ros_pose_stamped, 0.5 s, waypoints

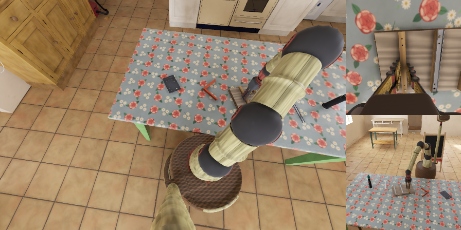R 350 -490 798, 0 -1 -100, -10 -99 1, 16. Base. Camera 31 168 1623, 38 -13 -91, -31 -95 0
pose: {position: {x: 0.3498, y: -0.4905, z: 0.7981}, orientation: {x: 0.999, y: -0.051, z: -0.001, w: 0.005}}
gripper: {position: 0.0161}
base: {forward: 0.0000, left: 0.0000, turn_left: 0.000}

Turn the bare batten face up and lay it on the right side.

pose: {position: {x: 0.3494, y: -0.4903, z: 0.7956}, orientation: {x: 0.999, y: -0.052, z: -0.003, w: 0.006}}
gripper: {position: 0.0003}
base: {forward: 0.0003, left: 0.0004, turn_left: 0.000}
